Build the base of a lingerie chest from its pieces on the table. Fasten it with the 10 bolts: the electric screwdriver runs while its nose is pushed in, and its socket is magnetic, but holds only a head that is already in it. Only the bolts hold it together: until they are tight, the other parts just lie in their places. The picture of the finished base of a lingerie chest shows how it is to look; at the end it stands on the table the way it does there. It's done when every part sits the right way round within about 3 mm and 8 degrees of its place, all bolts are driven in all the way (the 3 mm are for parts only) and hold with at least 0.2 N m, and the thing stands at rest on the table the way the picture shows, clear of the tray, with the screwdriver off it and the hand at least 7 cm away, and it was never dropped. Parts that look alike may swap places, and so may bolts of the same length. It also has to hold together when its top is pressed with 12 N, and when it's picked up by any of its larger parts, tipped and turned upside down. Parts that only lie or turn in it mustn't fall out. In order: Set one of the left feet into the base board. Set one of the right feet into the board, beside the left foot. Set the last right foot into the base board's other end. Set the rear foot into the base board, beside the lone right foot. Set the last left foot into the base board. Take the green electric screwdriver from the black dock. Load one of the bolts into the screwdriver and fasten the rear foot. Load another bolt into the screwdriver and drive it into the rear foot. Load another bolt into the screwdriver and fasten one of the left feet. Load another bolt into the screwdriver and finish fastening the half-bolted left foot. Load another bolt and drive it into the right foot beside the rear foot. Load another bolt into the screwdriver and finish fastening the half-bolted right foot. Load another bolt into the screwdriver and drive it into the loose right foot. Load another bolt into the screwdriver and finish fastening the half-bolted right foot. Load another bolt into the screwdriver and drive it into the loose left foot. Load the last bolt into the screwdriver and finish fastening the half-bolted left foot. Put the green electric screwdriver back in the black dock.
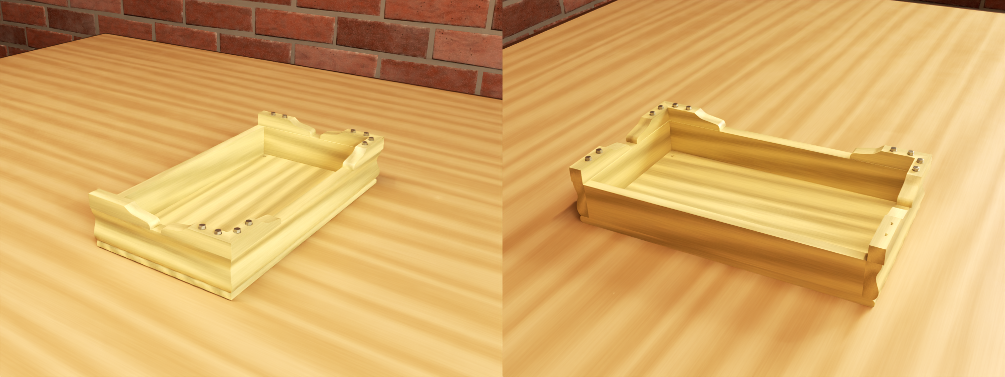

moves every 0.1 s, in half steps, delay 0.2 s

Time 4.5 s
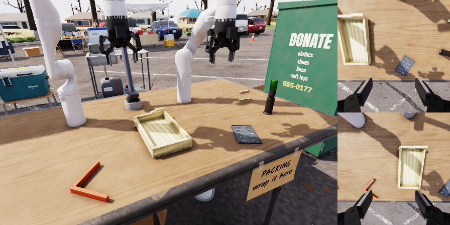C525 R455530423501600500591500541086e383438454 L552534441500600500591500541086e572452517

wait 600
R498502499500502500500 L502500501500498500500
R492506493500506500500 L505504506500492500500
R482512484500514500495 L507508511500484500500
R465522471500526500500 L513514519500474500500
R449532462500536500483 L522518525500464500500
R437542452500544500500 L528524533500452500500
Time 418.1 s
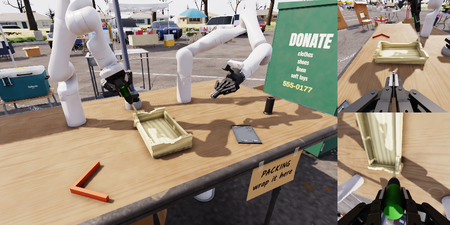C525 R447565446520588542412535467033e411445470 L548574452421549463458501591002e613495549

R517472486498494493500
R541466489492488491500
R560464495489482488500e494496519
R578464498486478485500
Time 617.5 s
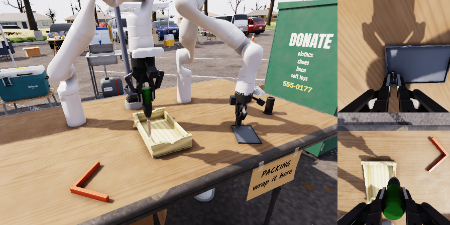C525 R478555398499600504409501459033e441465463 L577606441496600499488498401011e520477454

hold
hold
hold
hold
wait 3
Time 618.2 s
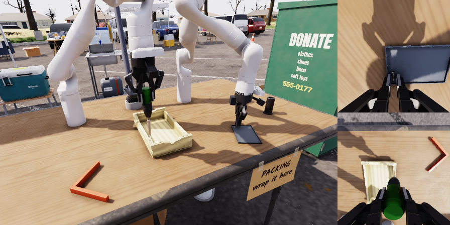C525 R478555398499600504409501459033e441465463 L577606441496600499488498401011e520477454

hold
hold
hold
hold
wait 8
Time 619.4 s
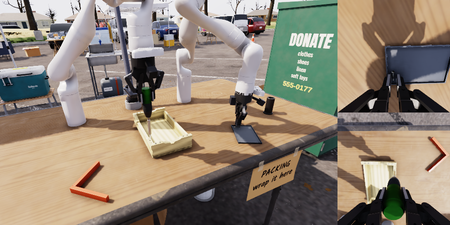C525 R478555398499600504409501459033e441465463 L577606441496600499488498401011e520477454

hold
hold
hold
hold
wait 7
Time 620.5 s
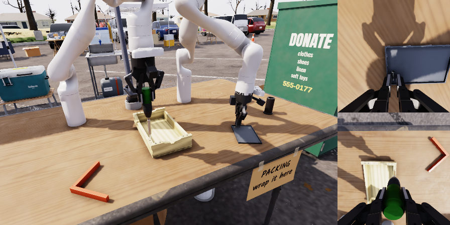C525 R478555398499600504409501459033e441465463 L577606441496600499488498401011e520477454

hold
hold
hold
hold
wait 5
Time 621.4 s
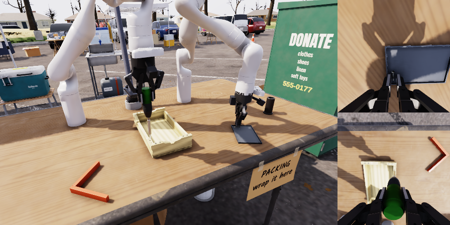C525 R478555398499600504409501459033e441465463 L577606441496600499488498401011e520477454

hold
hold
hold
hold
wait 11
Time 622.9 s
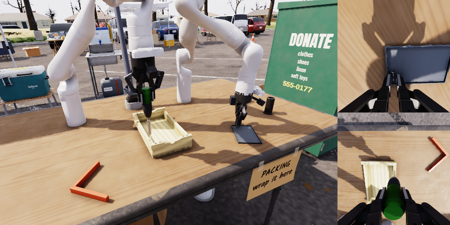C525 R478555398499600504409501459033e441465463 L577606441496600499488498401011e520477454

hold
hold
hold
hold
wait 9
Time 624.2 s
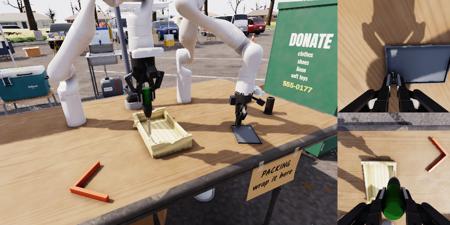C525 R478555398499600504409501459033e441465463 L577606441496600499488498401011e520477454

hold
hold
hold
hold
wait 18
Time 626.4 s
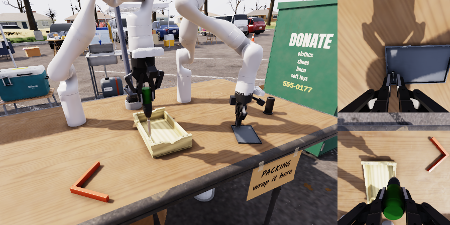C525 R478555398499600504409501459033e441465463 L577606441496600499488498401011e520477454

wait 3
L502502501501500498500
R498500499 L502504501502498494500
R496502499 L502508501503498490500
R496502499 L500510500502500492500
R498502499 L501510498502500494500
hold
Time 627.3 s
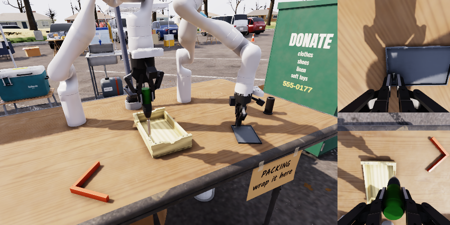C525 R477555398499600504409501459033e441465463 L578607441499600500489500401011e517478453

R500502500 L500502494
L498502491
R500502500 L499502489
L498500491
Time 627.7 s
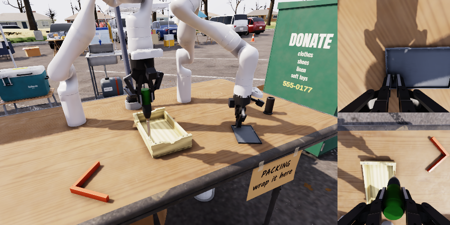C525 R477556398499600504409501459033e441465463 L578608441502600501489501401011e516479452

R500500500 L498498491
R500500500 L498500491
R500502500 L500500492
hold
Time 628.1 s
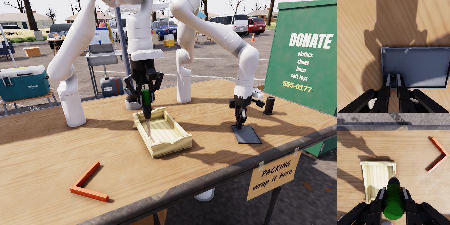C525 R477556398499600504409501459033e441465463 L577608439502600501489501401011e515480452

L501498498500502500500
L498494499500504500500
L498490501500510500500
L494490505500520500500
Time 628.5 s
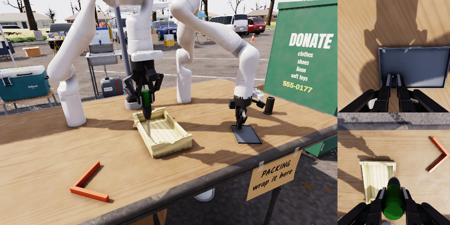C525 R477557398499600504409501459033e441465463 L577608438502600501489501401011e515480451

L494494507500530500503e501486511
L491496508498534499500
L491498508500534500500
L494498507500528500497
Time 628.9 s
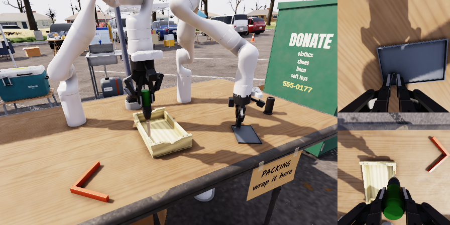C525 R477557398499600504409501459033e441465463 L576606438502600501475501403011e515478453

L495498503500518500500
L498498501500508500500
L499500502
hold
